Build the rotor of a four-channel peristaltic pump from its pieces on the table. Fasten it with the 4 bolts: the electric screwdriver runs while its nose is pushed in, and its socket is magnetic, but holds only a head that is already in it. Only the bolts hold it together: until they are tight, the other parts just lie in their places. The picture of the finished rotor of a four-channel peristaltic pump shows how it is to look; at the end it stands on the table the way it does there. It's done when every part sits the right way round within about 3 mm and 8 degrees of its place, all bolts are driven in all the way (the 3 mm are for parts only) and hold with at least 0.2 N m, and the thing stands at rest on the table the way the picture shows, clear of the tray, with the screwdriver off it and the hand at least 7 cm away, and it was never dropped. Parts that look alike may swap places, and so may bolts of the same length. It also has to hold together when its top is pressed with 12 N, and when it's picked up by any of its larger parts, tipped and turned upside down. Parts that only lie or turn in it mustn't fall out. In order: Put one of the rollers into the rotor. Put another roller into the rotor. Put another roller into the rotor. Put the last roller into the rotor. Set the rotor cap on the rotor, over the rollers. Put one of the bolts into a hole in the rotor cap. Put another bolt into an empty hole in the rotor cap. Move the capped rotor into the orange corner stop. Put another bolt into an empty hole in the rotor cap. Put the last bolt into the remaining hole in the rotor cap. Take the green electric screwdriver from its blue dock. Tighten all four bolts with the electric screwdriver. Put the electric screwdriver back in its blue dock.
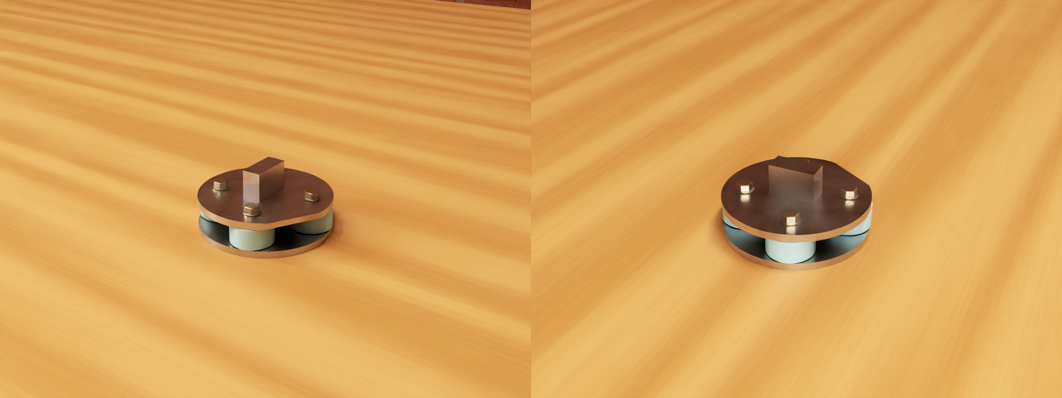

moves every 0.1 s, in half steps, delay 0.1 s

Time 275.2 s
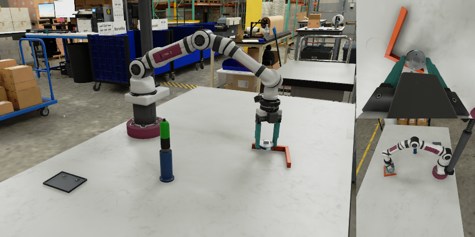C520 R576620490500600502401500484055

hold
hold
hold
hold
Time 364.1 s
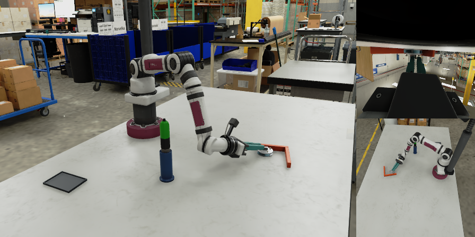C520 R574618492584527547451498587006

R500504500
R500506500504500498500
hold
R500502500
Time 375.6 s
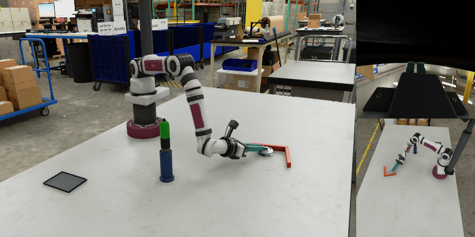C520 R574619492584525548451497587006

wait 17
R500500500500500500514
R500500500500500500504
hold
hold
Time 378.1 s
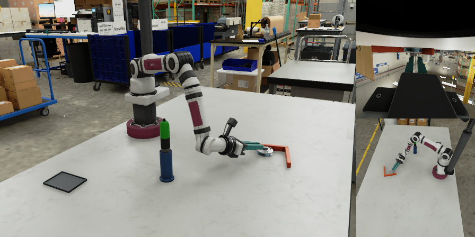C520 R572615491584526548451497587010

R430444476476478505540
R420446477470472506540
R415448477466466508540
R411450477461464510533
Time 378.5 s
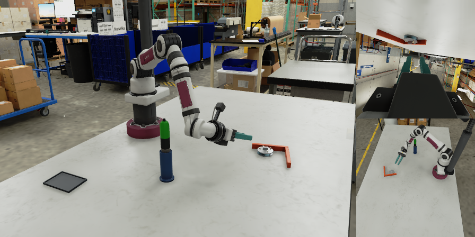C520 R556604486575538554438511578030

R410452475456462510500
R410454475455458513500
R409458473454456516500
R409464473454458516500
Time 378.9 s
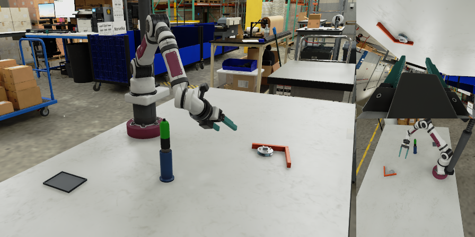C520 R536594480555562556418526551056

R409470473454458516500
R405474475454456520500
R403478474455456522500
R400482473457458521500
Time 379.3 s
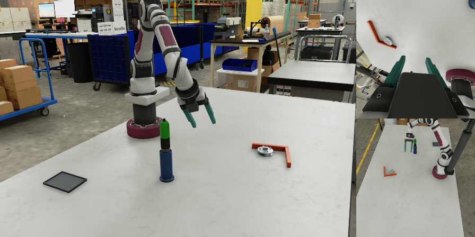C520 R515588474530585543405527514056

R399486471458460523500
R400492469460464524500
R405502464465466524500
R414514453471468523500
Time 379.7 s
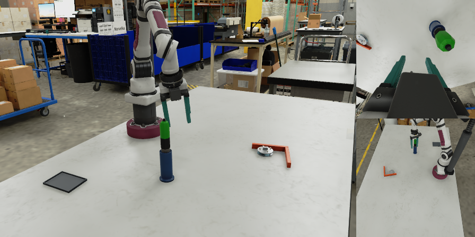C520 R493586467508598520402511481056

R434526443477474520500
R472538438484484512500
R503544443490494507500
R512538456
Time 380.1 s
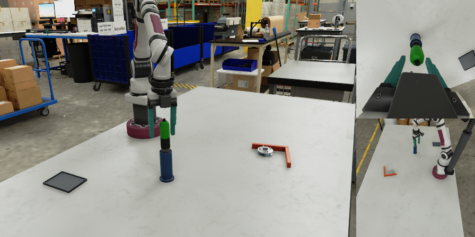C520 R483593455495600507406497466056

R510528471
R505514484
hold
R501500497
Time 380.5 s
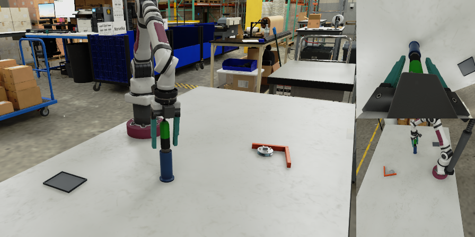C520 R485597450493600506406496466056

hold
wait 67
R501500502498510496500
R501500502496528493500
R501498502496534491500
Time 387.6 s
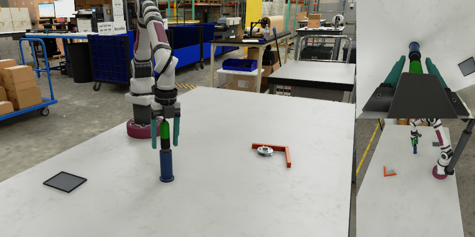C520 R485597450495600505405496469056

R501498502497522495500
hold
hold
R500500500500500500500
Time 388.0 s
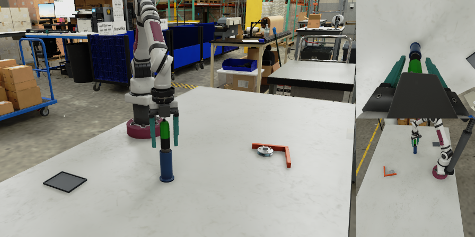C520 R485597450499600503401500485056

hold
R500500500500500500460
R500500500500500500460
R500500500500500500460
R500500500500500500460
R500500500500500500467
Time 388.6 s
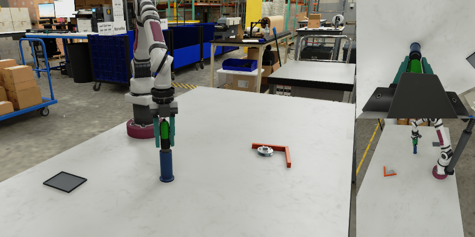C520 R485597450500600503401500485029

hold
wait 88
R497502499499500503514
R497502499499500503509
R497500499500500500500
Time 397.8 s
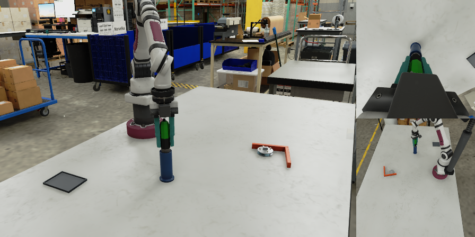C520 R485597450500600503401500485029

R500500500
R500500500500494500500
R500500500500484500500
R500500500500474500500
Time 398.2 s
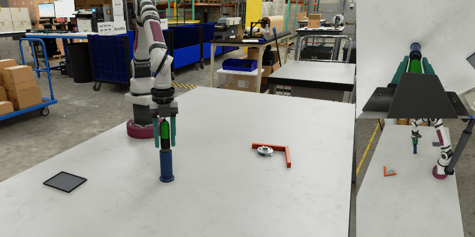C520 R485597450500600503401500483038

R500502500498470501500
R500502500498476501500
R500500500500488500500
hold
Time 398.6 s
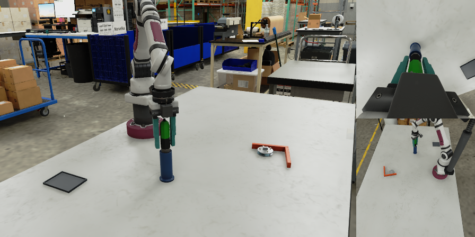C520 R485598450499600502406500465038

hold
R500500500500500500462
hold
hold
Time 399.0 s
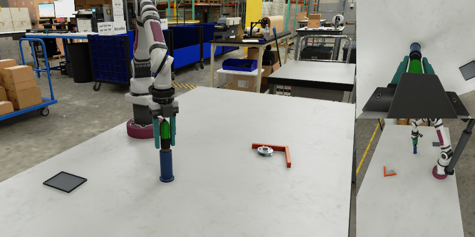C520 R485598450499600503407500463035

R499500498
hold
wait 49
R499496498
R497490499
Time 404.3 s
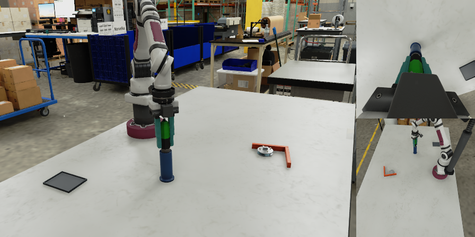C520 R485598450499600503407500463027

R497480499
R500472500
R502460499
R501452502
